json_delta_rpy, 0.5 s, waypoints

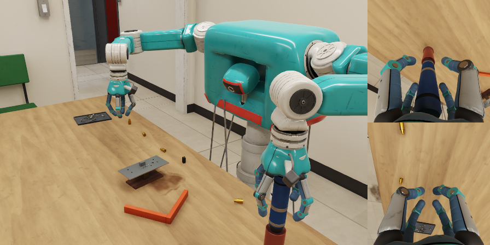R 430 -272 888, 0 0 -100, 82 -57 0, 26, tips 0 -20 123, 20 0 123, 0 20 123, -20 0 123. L 422 451 937, 0 0 -100, 100 0 0, 69, tips 0 41 123, 41 0 123, 0 -41 123, -41 0 123. Base. Camera 860 783 1315, -51 -77 -38, -83 55 1

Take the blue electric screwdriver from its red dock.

{"right": {"position": {"x": -0.1, "y": 0.0, "z": 0.1}, "index": {"index_x": 0.1, "index_y": 0.0, "index_z": 0.0}, "middle": {"middle_x": 0.0, "middle_y": -0.1, "middle_z": 0.0}, "ring": {"ring_x": -0.5, "ring_y": 0.0, "ring_z": -0.1}}, "left": {"position": {"x": -0.5, "y": 0.1, "z": -13.0}, "rotation": {"roll": 0.0, "pitch": -0.1, "yaw": 0.0}, "grip": 0.48, "thumb": {"thumb_x": 0.0, "thumb_y": -8.0, "thumb_z": 0.0}, "index": {"index_x": -8.0, "index_y": 0.0, "index_z": 0.0}, "middle": {"middle_x": 0.0, "middle_y": 8.0, "middle_z": 0.0}, "ring": {"ring_x": 8.0, "ring_y": 0.0, "ring_z": 0.0}}, "base": {"forward": 0.2, "left": 0.0, "turn_left": 0.0}}
